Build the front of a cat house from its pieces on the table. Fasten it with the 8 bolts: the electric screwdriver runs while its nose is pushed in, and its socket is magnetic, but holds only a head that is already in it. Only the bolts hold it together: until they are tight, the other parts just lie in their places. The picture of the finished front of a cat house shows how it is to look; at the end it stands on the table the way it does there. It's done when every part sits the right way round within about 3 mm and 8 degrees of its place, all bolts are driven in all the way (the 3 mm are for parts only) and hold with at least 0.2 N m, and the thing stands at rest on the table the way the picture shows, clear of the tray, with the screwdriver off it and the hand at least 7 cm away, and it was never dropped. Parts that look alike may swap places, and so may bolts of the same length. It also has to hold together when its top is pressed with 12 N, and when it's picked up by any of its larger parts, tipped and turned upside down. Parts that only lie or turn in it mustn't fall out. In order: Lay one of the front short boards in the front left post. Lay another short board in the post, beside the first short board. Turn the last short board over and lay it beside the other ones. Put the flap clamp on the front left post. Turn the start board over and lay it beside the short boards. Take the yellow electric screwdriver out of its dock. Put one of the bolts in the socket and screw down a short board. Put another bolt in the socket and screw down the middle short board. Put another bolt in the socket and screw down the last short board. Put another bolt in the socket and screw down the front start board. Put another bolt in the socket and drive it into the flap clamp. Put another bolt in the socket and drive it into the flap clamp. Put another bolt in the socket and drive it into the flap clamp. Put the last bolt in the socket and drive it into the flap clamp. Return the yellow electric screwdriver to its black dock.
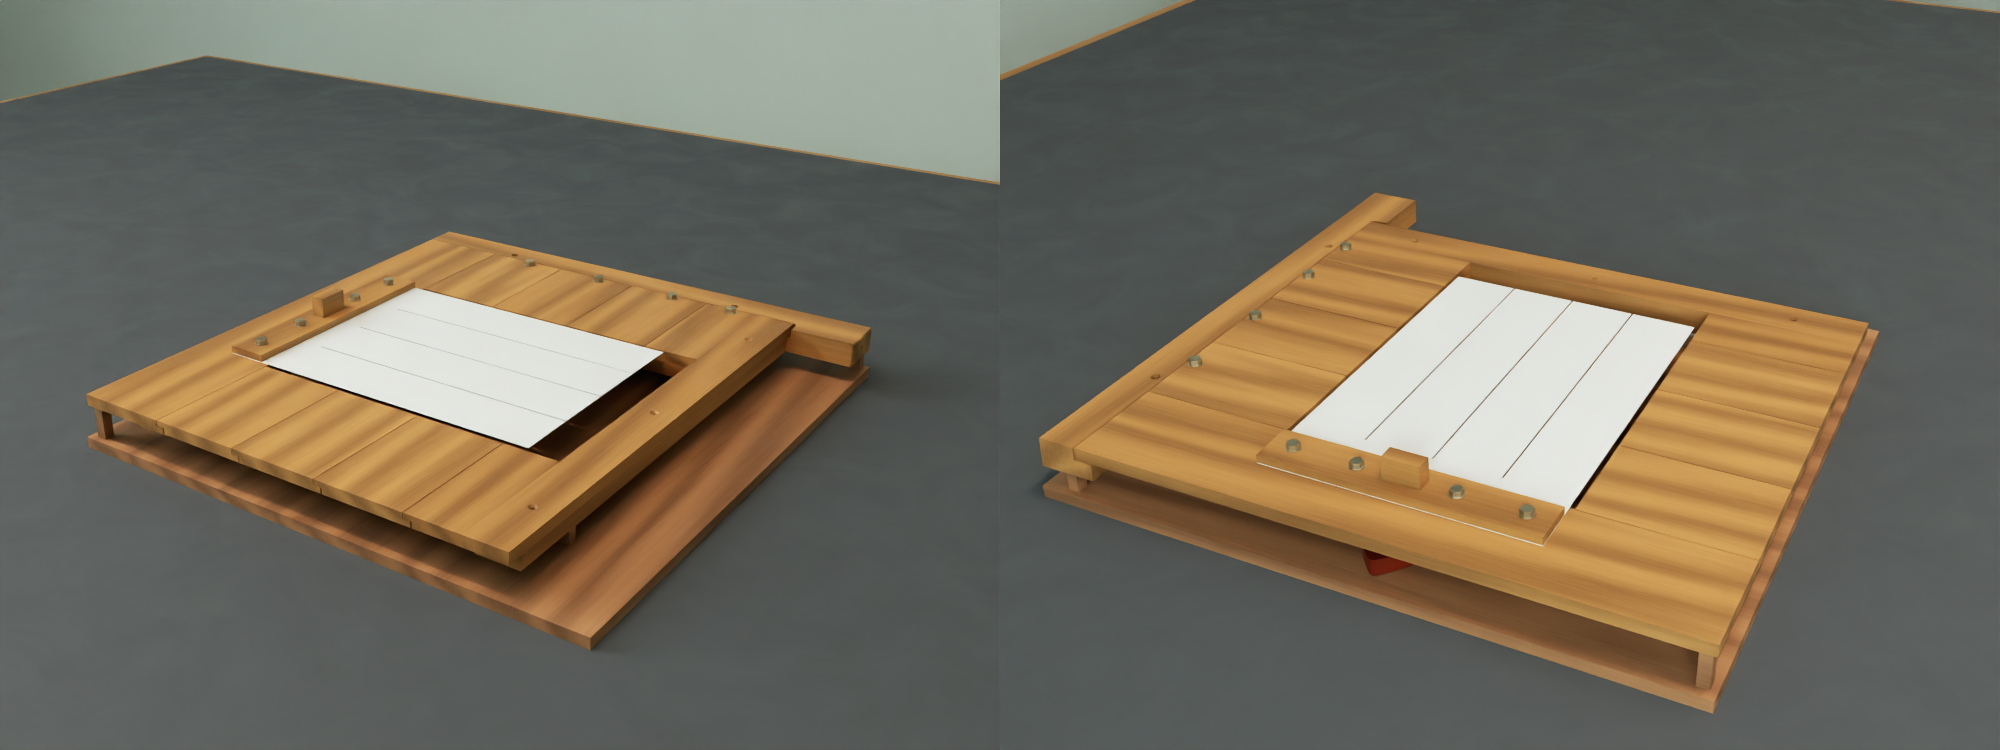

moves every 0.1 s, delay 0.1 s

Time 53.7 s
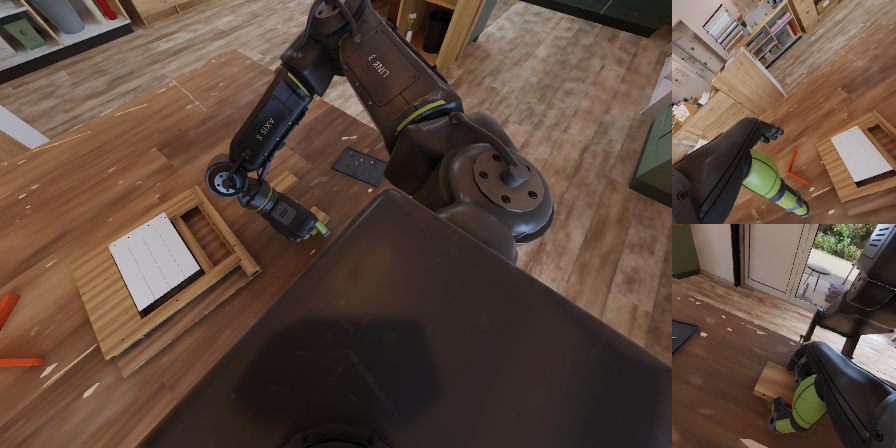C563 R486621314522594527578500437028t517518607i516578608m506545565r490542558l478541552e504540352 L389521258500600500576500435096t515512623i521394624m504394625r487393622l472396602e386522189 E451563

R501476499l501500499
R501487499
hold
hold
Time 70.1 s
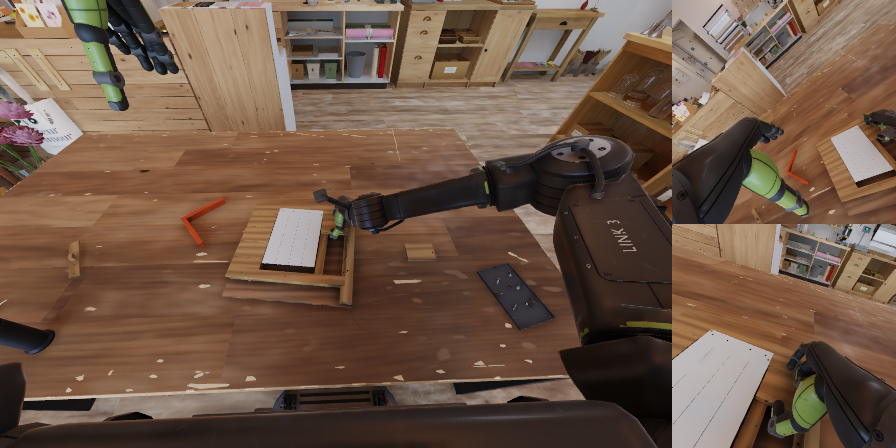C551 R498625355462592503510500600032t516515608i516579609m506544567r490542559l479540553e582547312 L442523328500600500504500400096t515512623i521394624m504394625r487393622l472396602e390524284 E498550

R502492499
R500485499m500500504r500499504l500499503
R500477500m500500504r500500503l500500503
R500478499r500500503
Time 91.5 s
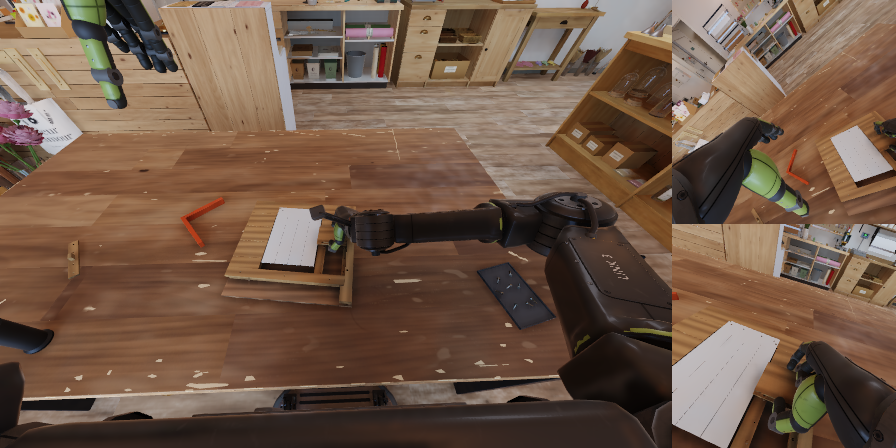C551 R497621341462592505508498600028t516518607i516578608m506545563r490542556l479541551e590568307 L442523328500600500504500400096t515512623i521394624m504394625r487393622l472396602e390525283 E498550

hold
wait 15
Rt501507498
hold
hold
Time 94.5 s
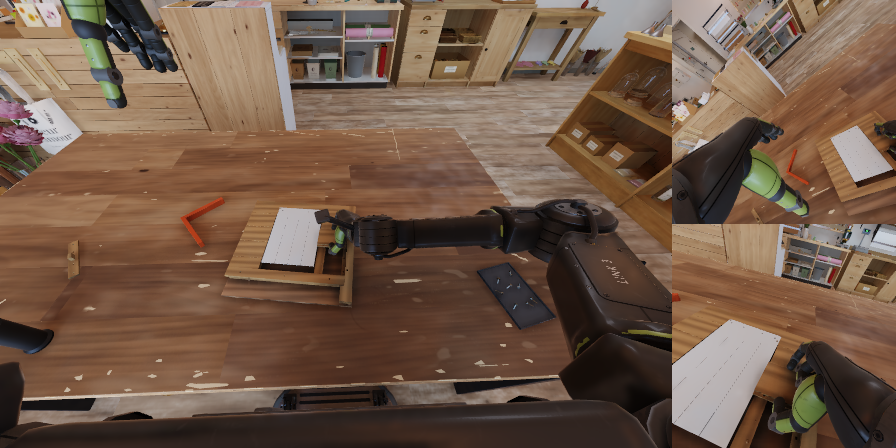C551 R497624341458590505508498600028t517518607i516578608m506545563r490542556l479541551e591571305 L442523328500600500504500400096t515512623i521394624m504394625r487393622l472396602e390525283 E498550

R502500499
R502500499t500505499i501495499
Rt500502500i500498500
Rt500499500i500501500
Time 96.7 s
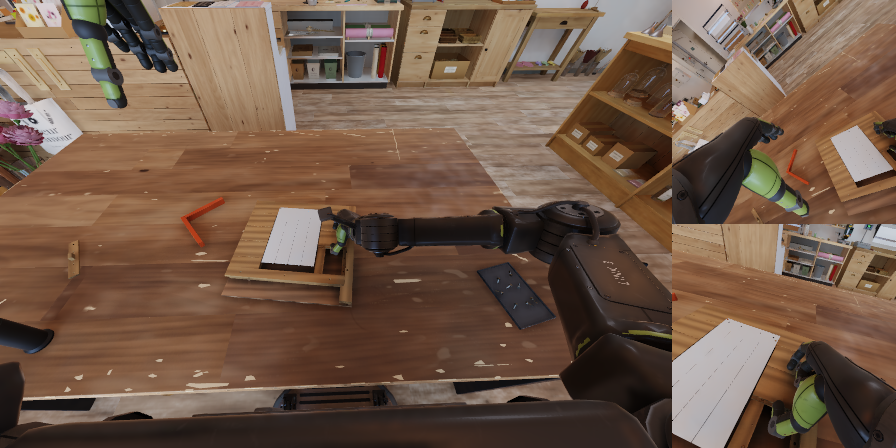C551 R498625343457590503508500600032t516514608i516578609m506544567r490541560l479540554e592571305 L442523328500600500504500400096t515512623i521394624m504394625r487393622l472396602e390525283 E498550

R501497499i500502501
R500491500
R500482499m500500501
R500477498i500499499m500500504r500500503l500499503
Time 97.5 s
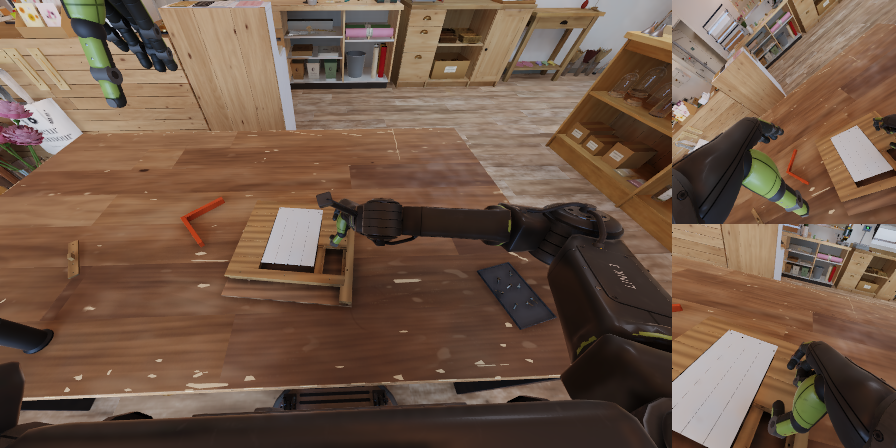C551 R497616343457590503508500600033t516514608i515580609m506544572r490540564l479539558e593571304 L442523328500600500504500400096t515512623i521394624m504394625r487393622l472396602e390525283 E498550

Rl500500501
Rm500500501
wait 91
R501496499
R501491499
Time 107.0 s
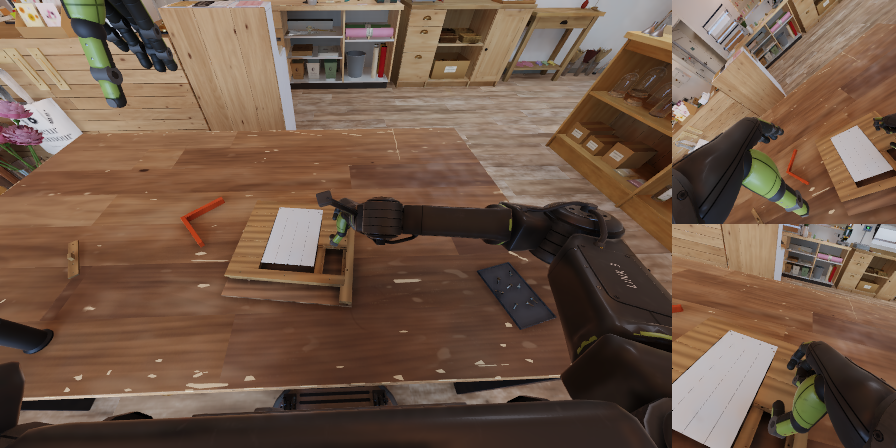C551 R497615342457590503508500600032t516514608i515579609m506544574r490540565l478539559e593571304 L442523328500600500504500400096t515512623i521394624m504394625r487393622l472396602e390525283 E498550

R501483497
R500473495
R500464491
R500457488
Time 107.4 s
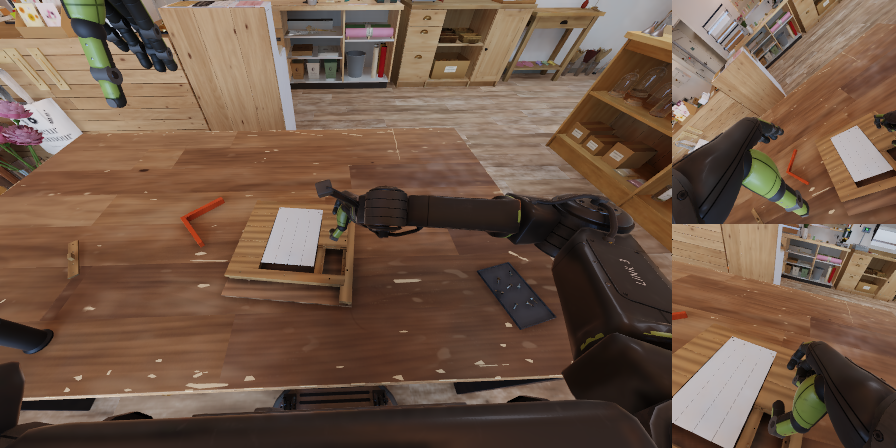C551 R498607341457590503508500600032t516514608i515579609m506544574r490540565l478539559e593568305 L442523328500600500504500400096t515512623i521394624m504394625r487393622l472396602e390525283 E498550

R501455485
R500454485
R500455485
R501455484
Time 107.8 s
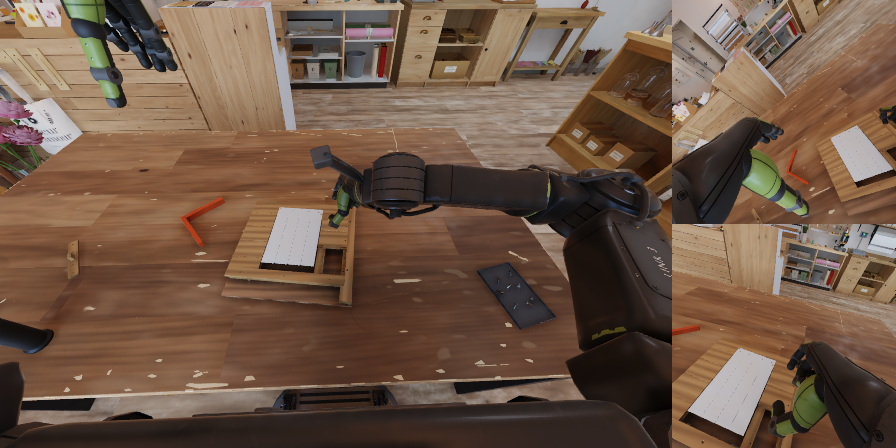C551 R498588336457590504508500600032t516514608i516579609m506544574r490540565l478539559e593558307 L442523328500600500504500400096t515512623i521394624m504394625r487393622l472396602e390525283 E498550

R501455483
R501454484
R501457485
R501462487
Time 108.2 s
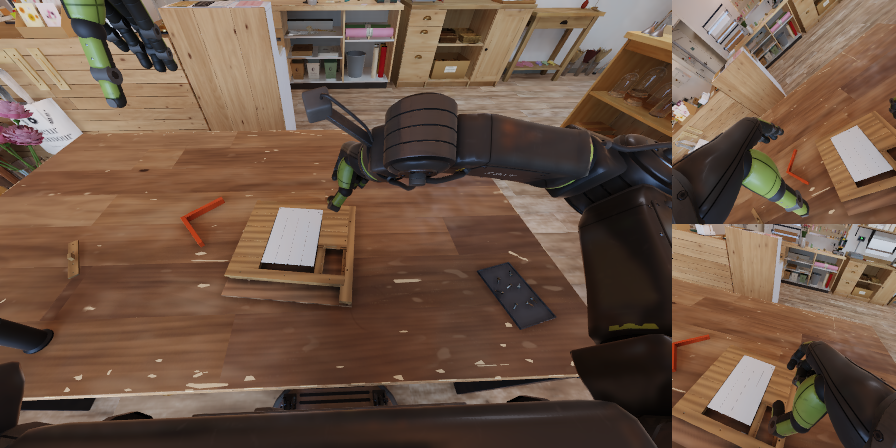C551 R498568329457590504508500600032t516514608i516579609m506544574r490540565l478539559e591546308 L442523328500600500504500400096t515512623i521394624m504394625r487393622l472396602e390525283 E498550

R501471490
R501481493
R501490496
hold
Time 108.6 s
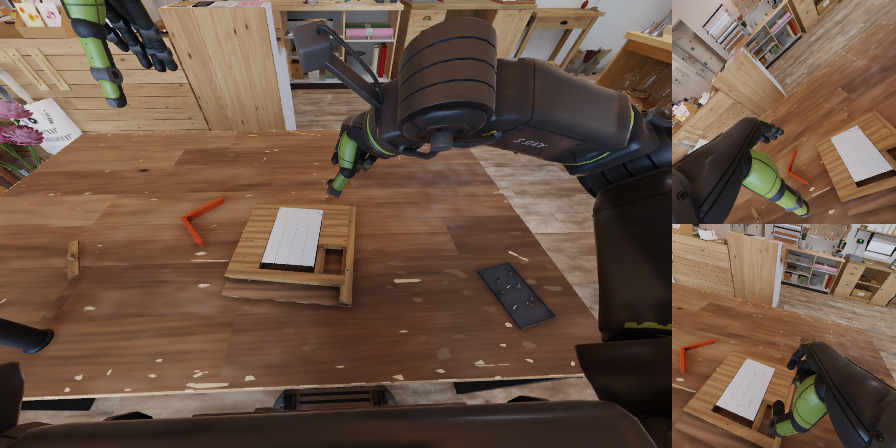C551 R498558325457590503508500600032t516514608i516579609m506544574r490540565l478539559e590538308 L442523328500600500504500400096t515512623i521394624m504394625r487393622l472396602e390525283 E498550

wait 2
R501499499
hold
B500501500
B499506500
B498512500
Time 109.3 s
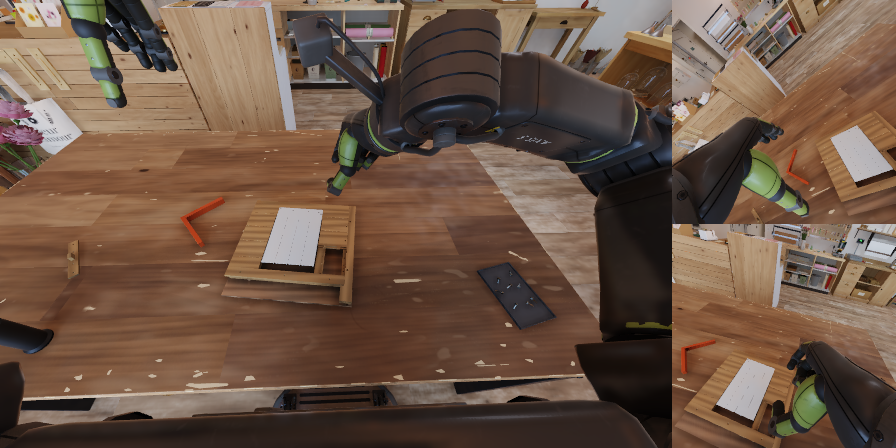C551 R498557325457590503508500600032t516514608i516579609m506544574r490540565l478539559e590538308 L442523328500600500504500400096t515512623i521394624m504394625r487393622l472396602e390525283 E498550

B496518500
B495524500
B494530500
B494536500
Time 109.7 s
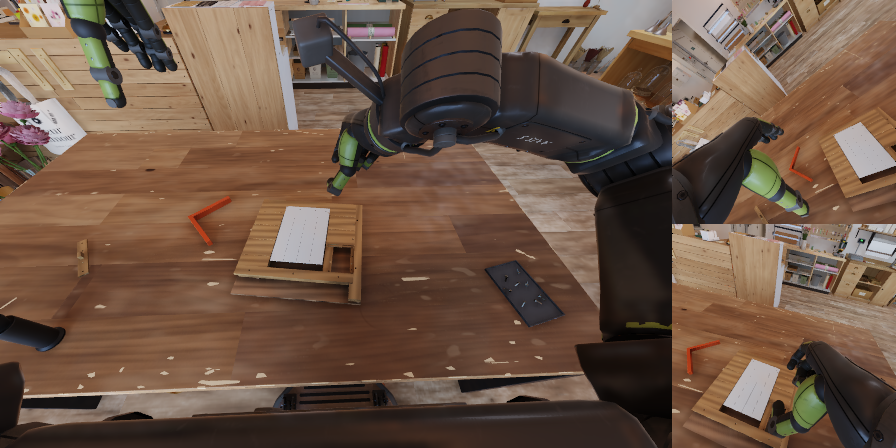C551 R498557325456590503508500600032t516514608i516579609m506544574r490540565l478539559e589538307 L442523328500600500504500400096t515512623i521394624m504394625r487393622l472396602e389525283 E498550

B493541500
B491546500
B490551500
B490554500
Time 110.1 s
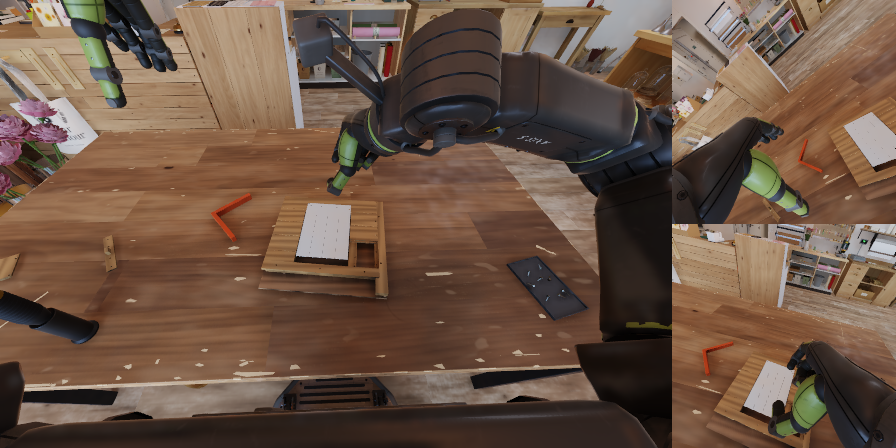C551 R498558325456590503508501600032t516514608i516579609m506544574r490540565l478539559e589538307 L442523328500600500504500400096t515512623i521394624m504394625r487393622l472396602e389525283 E498550

B489558500
B488561500
B488563500
B488565500
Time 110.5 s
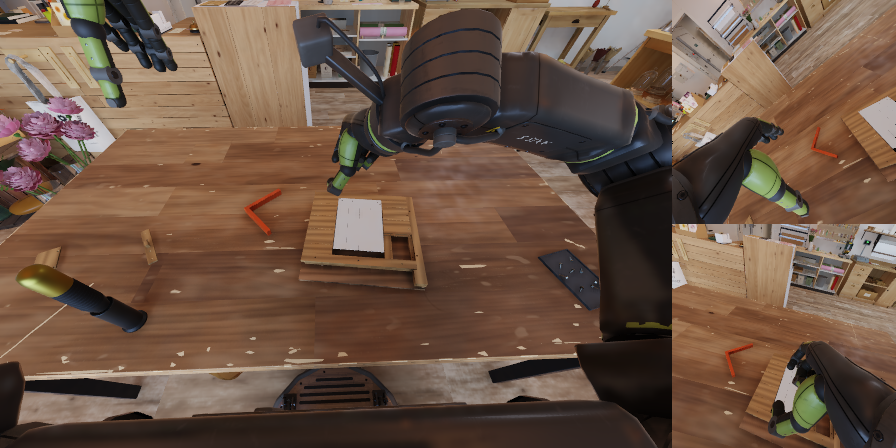C551 R498557325457590503508500600032t516514608i516579609m506544574r490540565l478539559e589538307 L442523328500600500504500400096t515512623i521394624m504394625r487393622l472396602e389525283 E498550

B488566500
B488568500
B487568500
B487567500
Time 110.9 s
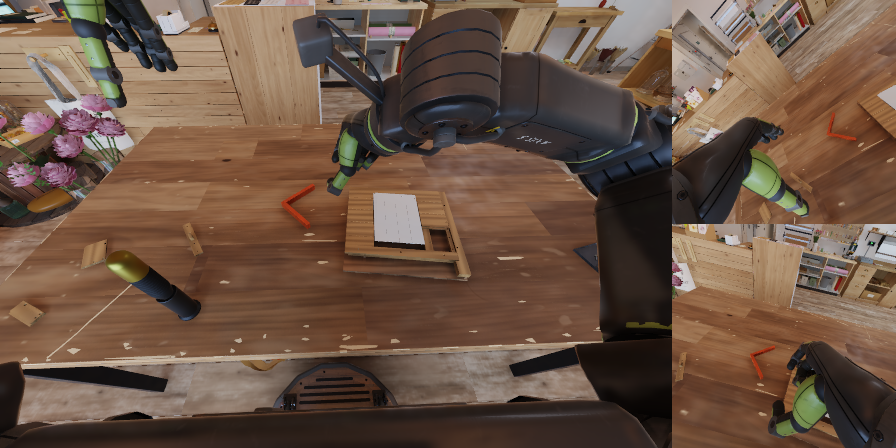C551 R498557325457590503508500600032t516514608i516579609m506544574r490540565l478539559e590538308 L442523328500600500504500400096t515512623i521394624m504394625r487393622l472396602e390525283 E498550

B488565500
B488564500
B488563500
B489560500
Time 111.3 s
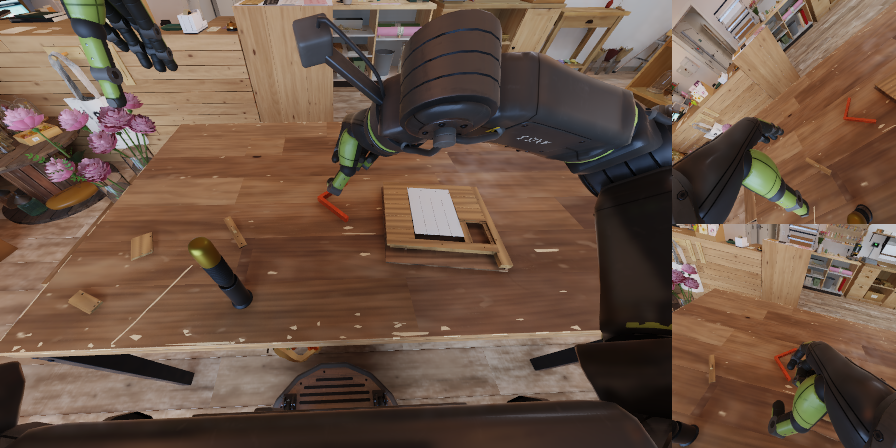C551 R498557325457590503508500600032t516514608i516579609m506544574r490540565l478539559e590538308 L442523328500600500504500400096t515512623i521394624m504394625r487393622l472396602e390525283 E498550

R501499499 B489556500
B490552500
B491548500
B492544500
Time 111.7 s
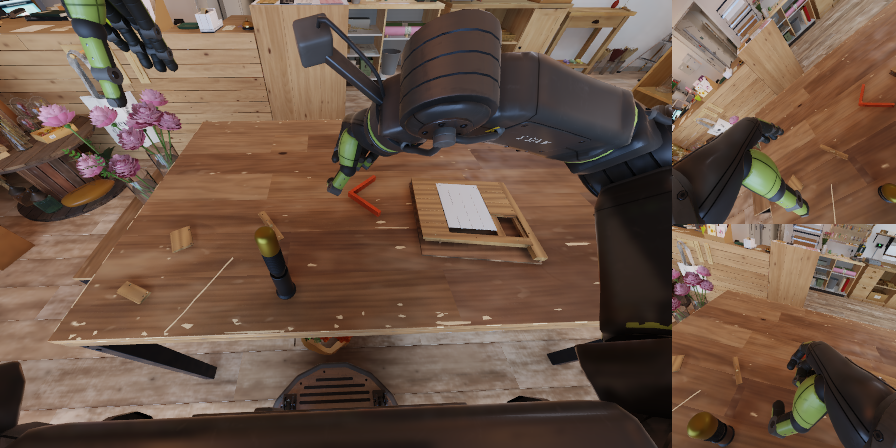C551 R498557325457590503508500600032t516514608i516579609m506544574r490540565l478539559e590538308 L442523328500600500504500400096t515512623i521394624m504394625r487393622l472396602e391525283 E498550

B493539501
B494533500
B495527500
B496521500
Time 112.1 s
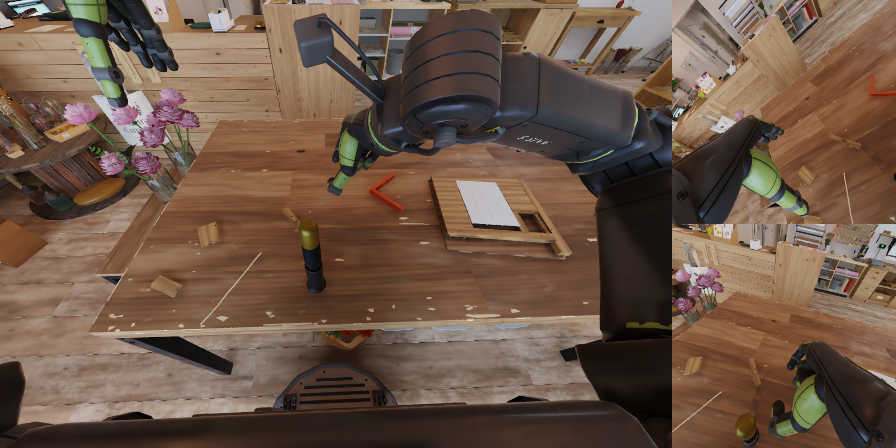C551 R498558325457590503508500600032t516514608i516579609m506544574r490540565l478539559e591538308 L442523328500600500504500400096t515512623i521394624m504394625r487393622l472396602e391525284 E498550

B497515500
B498509500
hold
hold
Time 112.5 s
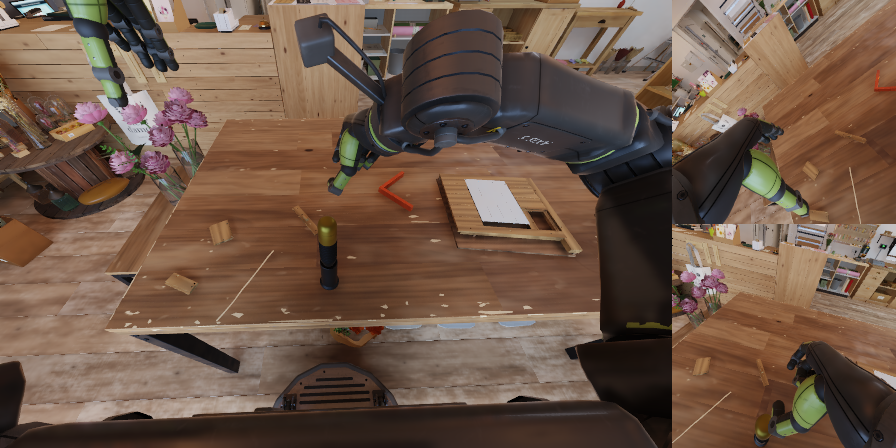C551 R499557325457590503508500600032t516514608i516579609m506544574r490540565l478539559e591538308 L443523328500600500504500400096t515512623i521394624m504394625r487393622l472396602e391525284 E498550

hold
hold
hold
hold
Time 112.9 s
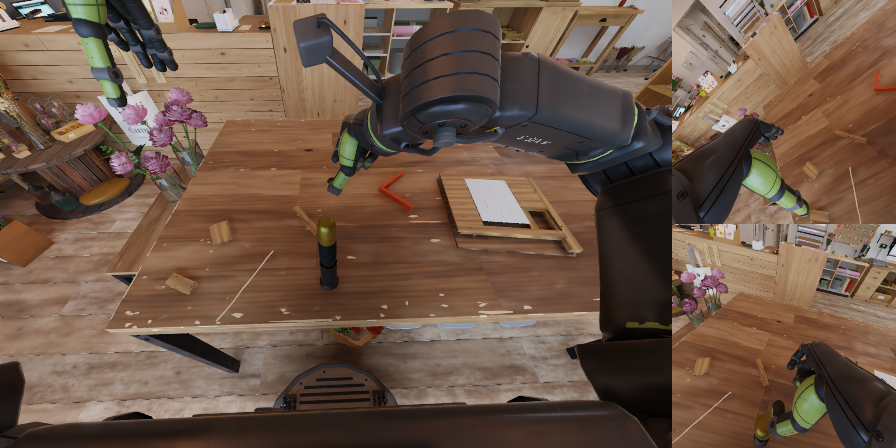C551 R498558325457590503508500600032t516514608i516579609m506544574r490540565l478539559e589538307 L442523328500600500504500400096t515512623i521394624m504394625r487393622l472396602e390525283 E498550

hold
hold
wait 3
E504500
E524497
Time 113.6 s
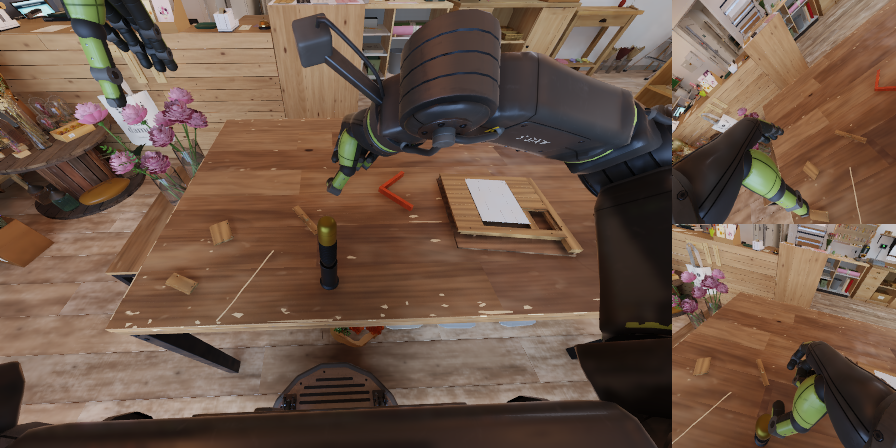C551 R498557325457590503508500600032t516514608i516579609m506544574r490540565l478539559e590538308 L442523328500600500504500400096t515512623i521394624m504394625r487393622l472396602e390525283 E498550

E555492
E588487
E612483
E617482
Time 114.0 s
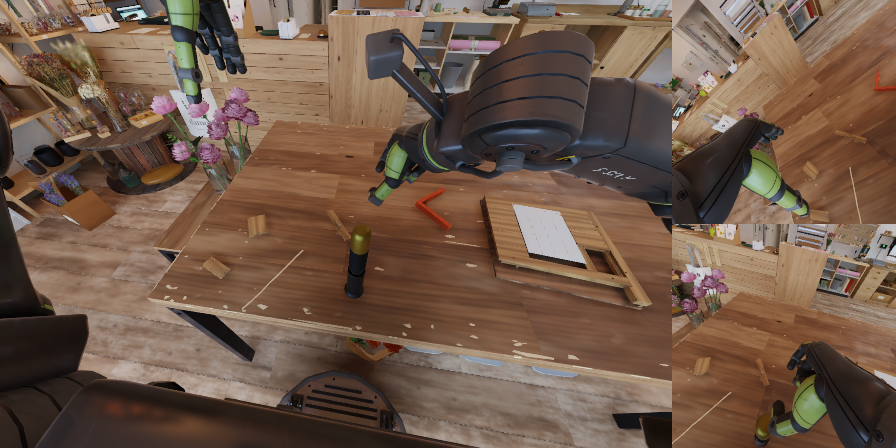C549 R521558322459590513532500595032t516514608i516579609m506544574r490540565l478539559e606539283 L467524339500600500480500402096t515512623i521394624m504394625r487393622l472396602e406525308 E512548

E604484
E573489
hold
hold
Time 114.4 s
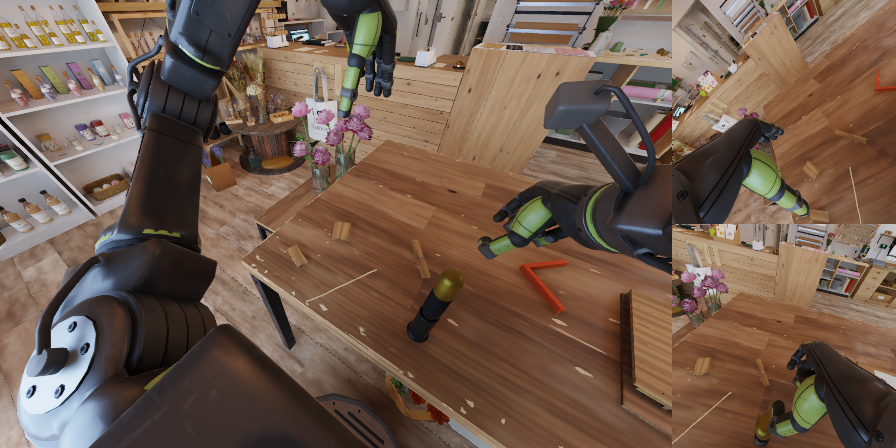C545 R557559305468590529568500574032t516514608i516579609m506544574r490540565l478539559e618540235 L514525342500600500442500419096t515512623i521394624m504394625r487393622l472396602e446527339 E536544

hold
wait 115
Lm500501500
Li498500500m500515500r500508501l500501501
Li496500500m500547485r500538496l502520507
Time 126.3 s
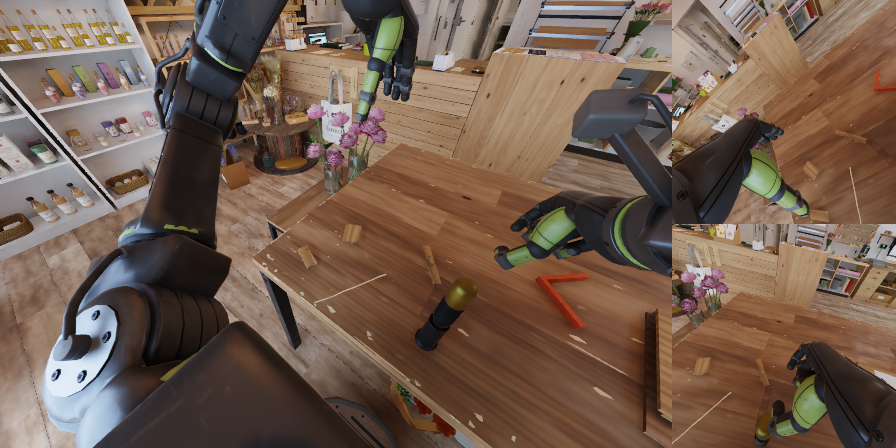C545 R559560303469590530570500571032t516514608i516579609m506544574r490540565l478539559e618540231 L518525341500600500439500421096t515512623i521394624m504394625r487393622l472396602e449527341 E538544

Li495500500m501555465r502563471l505552498
Lm502541453r502553450l507562471
Li498500500m502517465r502526452l505540452
Lr501504474l502513464
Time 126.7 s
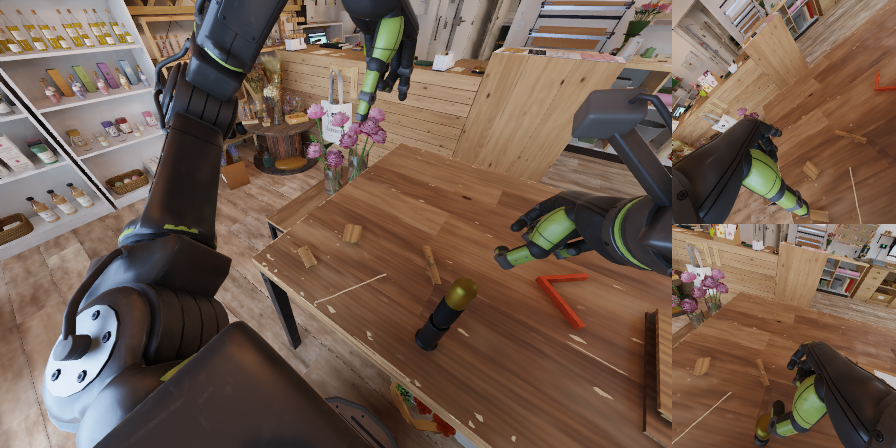C545 R559560303469590530570500571032t516514608i516579609m506544574r490540565l478539559e618540231 L518525341500600500439500421074t515512623i516396624m505452592r489456594l477449599e449527341 E538544

Ll500500483
Lm500500498r500499497
Lm500500499r500500498l500499497
Lt500498501i500502501
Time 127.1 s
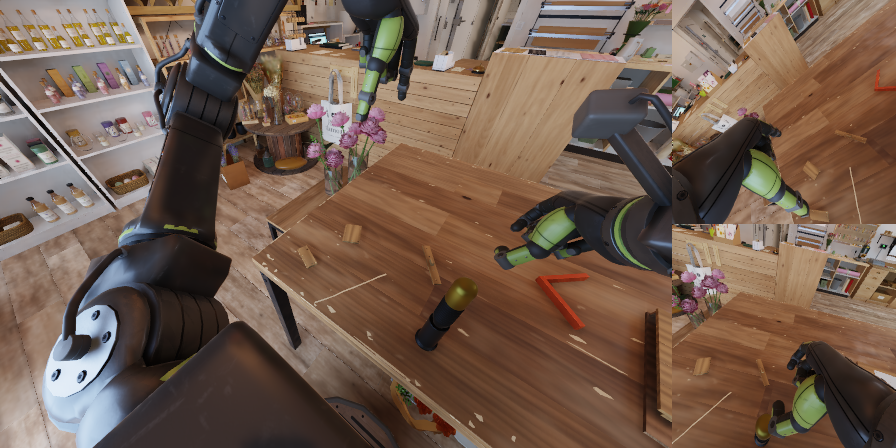C545 R559560303469590530570500571032t516514608i516579609m506544574r490540565l478539559e618540231 L518525341500600500439500421072t515512623i515394624m506456574r490460567l478462561e449527341 E538544

L500503500500501500500t500488501i500511501
L499509502499503500500i500512501e491506501
L498520507498507499500t500487501i500512498l501500500
L497531512497511498500i500512488
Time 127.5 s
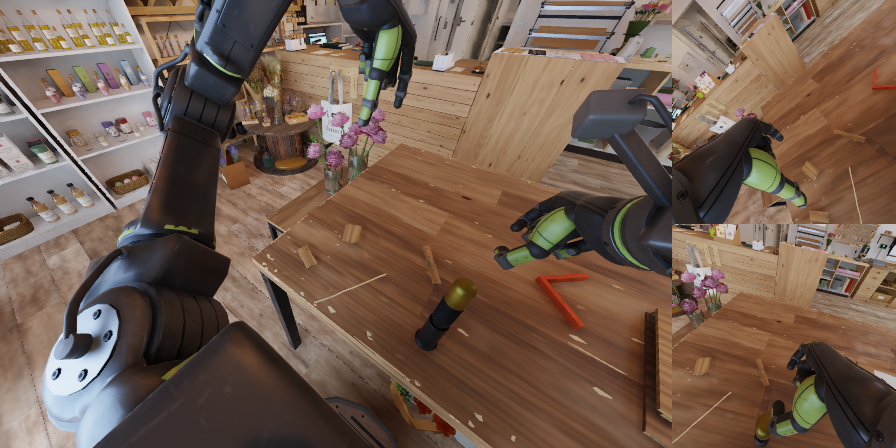C545 R559560303469590530570500571032t516514608i516579609m506544574r490540565l478539559e618540231 L518528342500600499436499423055t515501626i516406625m506456574r490460566l478461560e448528341 E538544

L497539515495513498500t500497497i500513484
L498542516495514498500t500494493i499504492
L498544516495515498500t500490485i500502494
L497545516495516498500t501488492i500503500l500500499e475527495
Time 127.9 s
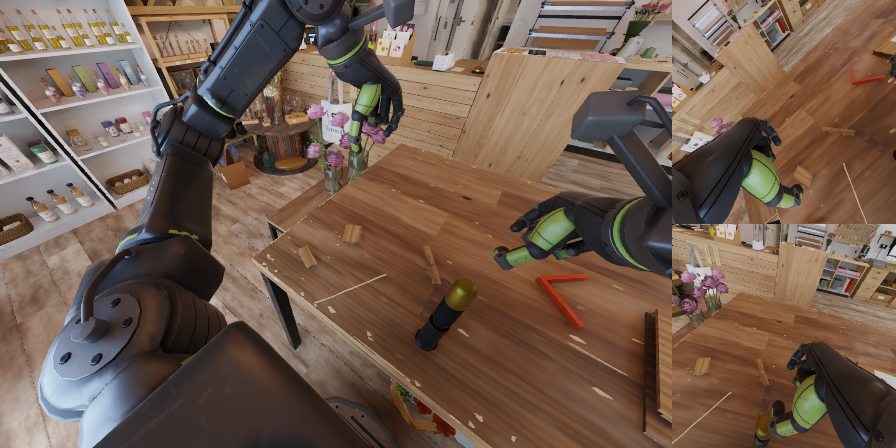C545 R559560303469590530570500571032t516514608i516579609m506544574r490540565l478539559e618540231 L517546349502600492422496437040t516492621i515419612m506456574r490460566l479461560e438541342 E538544

L497545517495516498500t500487501i502514494m500500497r500499498l500500498
L498546517495515497500t501481501i503519493r500500497l500500497
L498546517495515497500t501485499i503513494m500500497r500500497l501500497
L498545516495515498500t499509493i498488503m500500502r500500502l500500502
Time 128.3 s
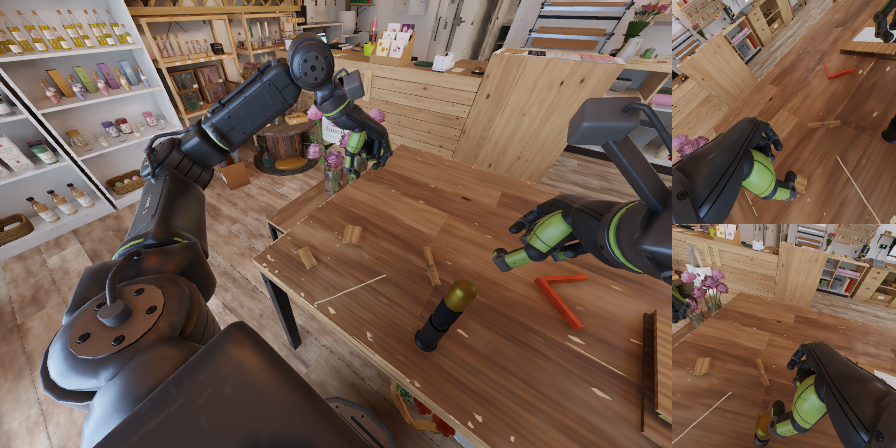C545 R559561303469590530570500571032t516514608i516579609m506544574r490540565l478539559e619541231 L516567356502599483410495458013t516473616i518435605m506456572r490460564l479461557e429553339 E538544

L498545516495515498500t499515494i497484505m500500502r500500502l500500502
L499546516495515498500t499514496m500500503r500500502
L499546517496516498500t500505497r500500501l500500501
L498546517496516498500
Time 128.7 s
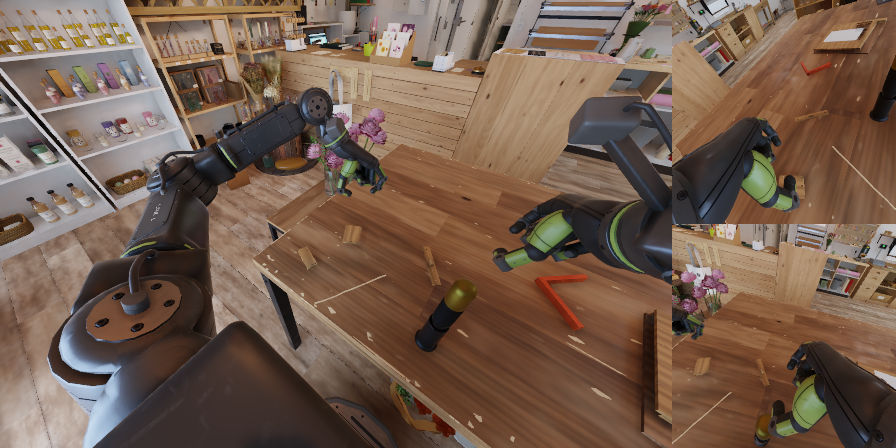C545 R559561303469590530570500571032t516514608i516579609m506544574r490540565l478539559e619541231 L516587363500597475402495480031t516485610i516421609m506457574r490460565l478461559e428561338 E538544

L498546517495516498500e516516504
L498547516495516498500
L498545516496515498500
L498544514496514498500
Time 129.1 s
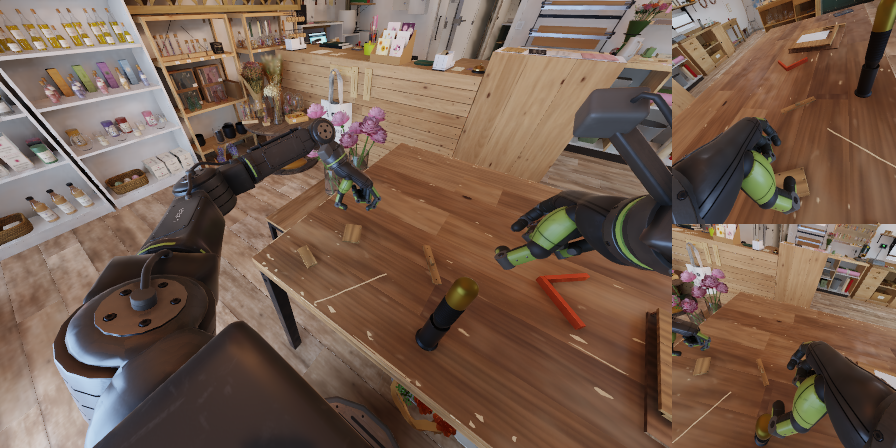C545 R559559303469590530570500571032t516514608i516579609m506544574r490540565l478539559e618540231 L514606371497595468400498504032t516486608i516421609m506457574r490460566l478461560e436567340 E538544

L499538510497511499500
L500530506499508499500
L500519503
L500511501500501500500
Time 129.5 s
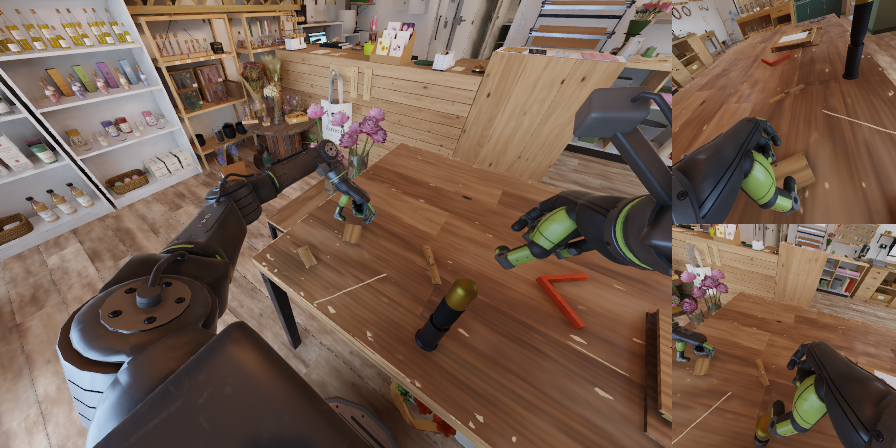C545 R559559303469590530570500571032t516514608i516579609m506544574r490540565l478539559e618540231 L514622375494593464402501518032t516486608i516421609m506457574r490460566l478461560e447574341 E538544

L500504500
hold
hold
hold
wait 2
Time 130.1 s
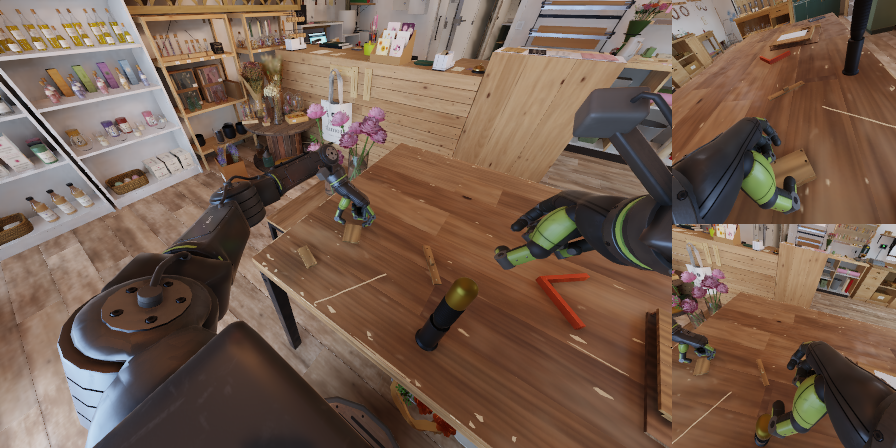C545 R559559303469590530570500571032t516514608i516579609m506544574r490540565l478539559e618540231 L514624375494593464402500519032t516486608i516421609m506457574r490460566l478461560e449576341 E538544

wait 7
L500501498
L500505498
L500510499
L500516499
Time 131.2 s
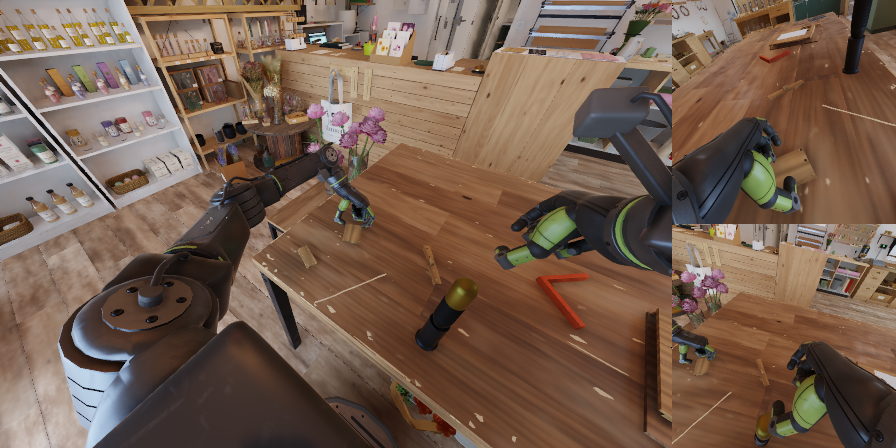C545 R559559303469590530570500571032t516514608i516579609m506544574r490540565l478539559e618540231 L514626375494593464402500518032t516486608i516421609m506457574r490460566l478461560e449576341 E538544

L500518499501500500500
L500515499
L500510499
L500505498
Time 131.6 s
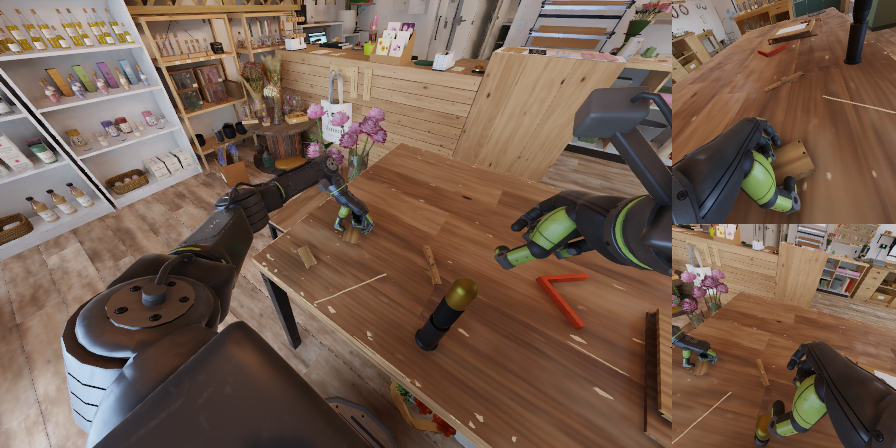C545 R559559303469590530570500571032t516514608i516579609m506544574r490540565l478539559e618540231 L514633375494593465402500518032t516486608i516421609m506457574r490460566l478461560e450579340 E538544

L500501498
L500501498
Lt501495499i501504499
Lt500495499i501504498
hold
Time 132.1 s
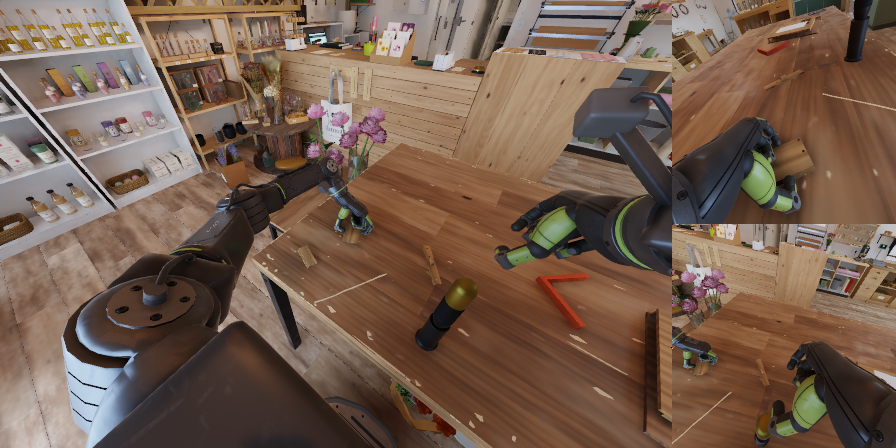C545 R559559303469590530570500571032t516514608i516579609m506544574r490540565l478539559e618540231 L514634376494594465402500518029t517484607i516423609m506457574r490460566l478461560e451580340 E538544

Li500501499
Lt499497499i500503499m500500499r500500499l501500499
Lt500495499i501505499m500500497r500500497l501500497
hold
Lt500495499i501506499m500500497r500500497l500500497
Lt500494499i501507499m500500497r500500497l500500498
Li501507498m500500497l501499498
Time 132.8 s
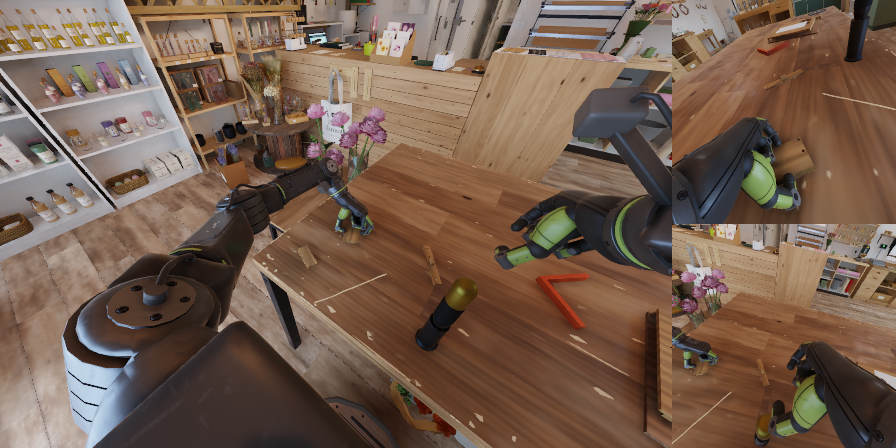C545 R559559303469590530570500571032t516514608i516579609m506544574r490540565l478539559e618540231 L514634376494593465402500518028t517482607i517423608m506456571r490460563l479461557e451580340 E538544

Lm500500497r500500497l501499498
Lm500500497l500499498
L501498498m500500497r500499497l500500498
L501495498m500500497l500500498
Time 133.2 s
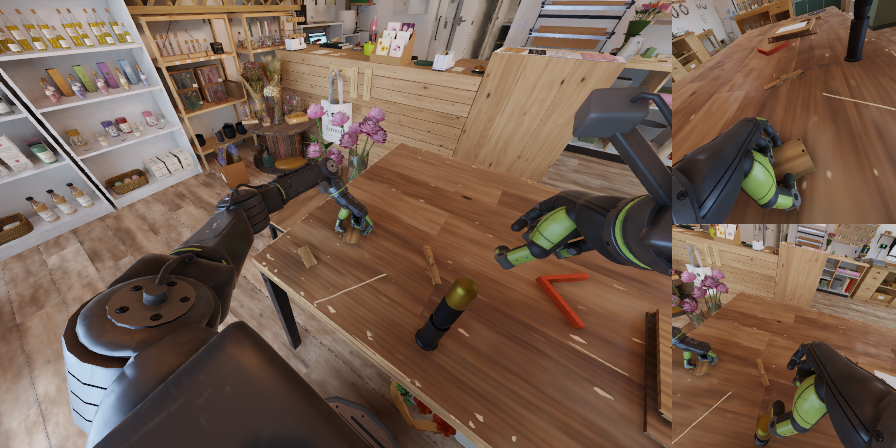C545 R559559303469590530570500571032t516514608i516579609m506544574r490540565l478539559e618540231 L514634376494593465402500518028t517482607i517423608m506456567r490460559l479460554e451580340 E538544

L500486499m500500497r500499498l500499498
L499475500m500499498
L500466499r499499499l500499499
L500460498m500499499
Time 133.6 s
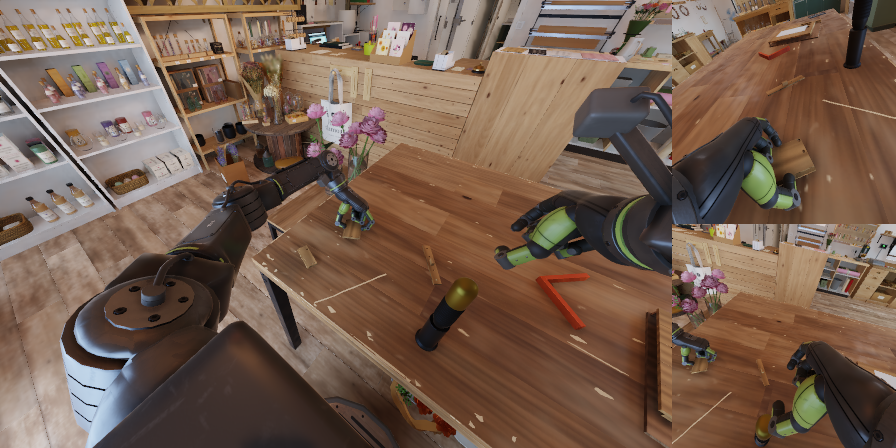C545 R559559303469590530570500571032t516514608i516579609m506544574r490540565l478539559e618540231 L514627376494594465402500518028t517482607i517423608m506456563r490459557l478459552e449578341 E538544

L500464499r500499499
L500475499r500499499
L500487499
L500494499t500493498
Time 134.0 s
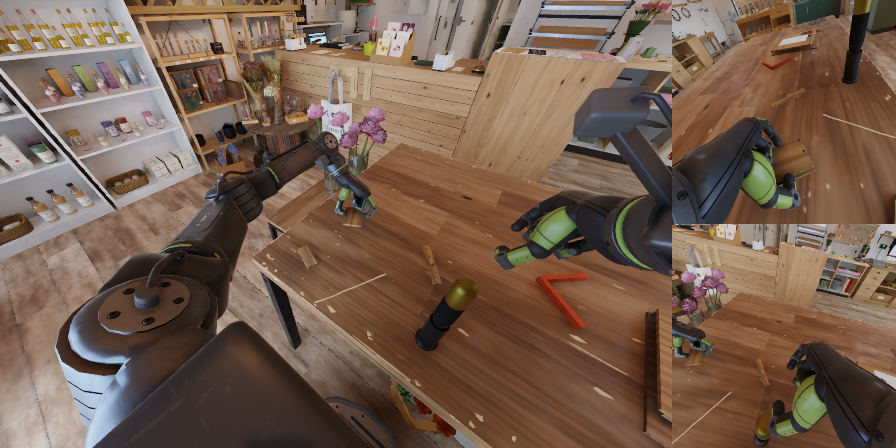C545 R559559303469590530570500571032t516514608i516579609m506544574r490540565l478539559e618540231 L514615376494594465402500518028t517482607i517423608m506455563r490458556l478458551e447573342 E538544

hold
Li500507498
L500499498
hold
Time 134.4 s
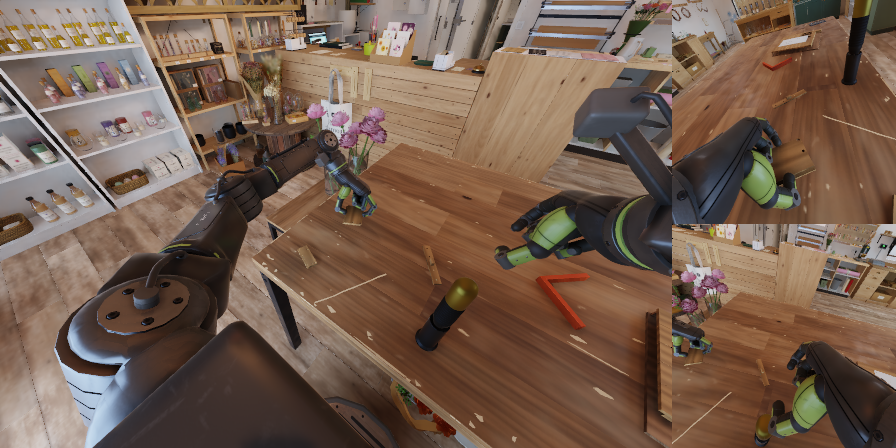C545 R559559303469590530570500571032t516514608i516579609m506544574r490540565l478539559e618540231 L514614376494593465402500518028t517482607i516423608m506455563r490458556l478458551e447573342 E538544

hold
hold
hold
Lt499494498
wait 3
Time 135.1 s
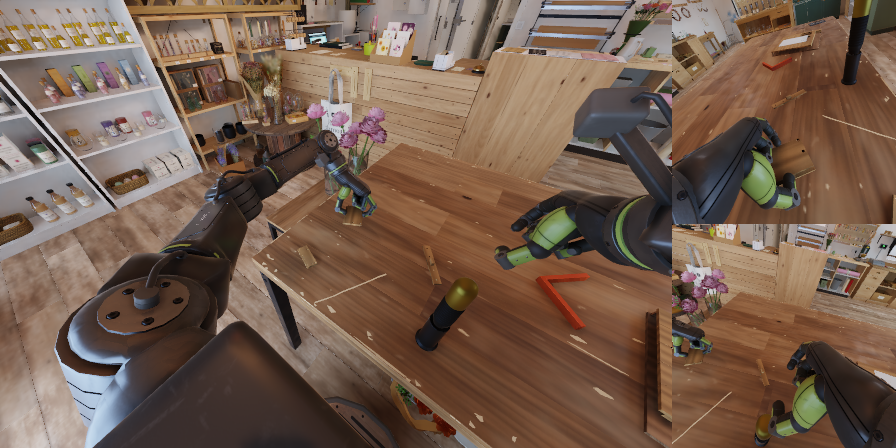C545 R559559303469590530570500571032t516514608i516579609m506544574r490540565l478539559e618540231 L514614376494593465402500518028t517482607i516423608m506455563r490458556l478458551e447573342 E538544

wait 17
E499500
E486498
E459494
E425489
E398484
